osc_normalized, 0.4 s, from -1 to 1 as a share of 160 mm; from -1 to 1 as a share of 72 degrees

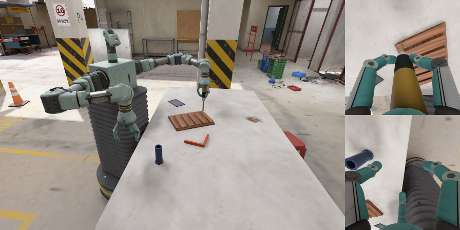R 411 -339 169, -1 0 -100, -100 7 1, 96, tips 0 -56 147, 48 28 147, -49 28 147. L 565 396 168, 6 -3 -100, 80 -60 6, 30, tips 0 24 145, 16 -12 145, -21 -12 146. Base. Camera 981 -919 702, -42 78 -47, 88 47 0

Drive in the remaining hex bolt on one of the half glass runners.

[0.000, 0.000, 0.000, 0.000, 0.000, 0.000, -0.35, 0.000, 0.000, 0.000, 0.000, 0.000, 0.000, 0.000, 0.000, 0.000, 0.002, 0.001, -0.017, 0.002, 0.007, 0.000, 0.78, 0.000, 0.000, 0.000, 0.000, 0.000, 0.000, 0.000, 0.000, 0.000, 0.000, 0.000, 0.000]
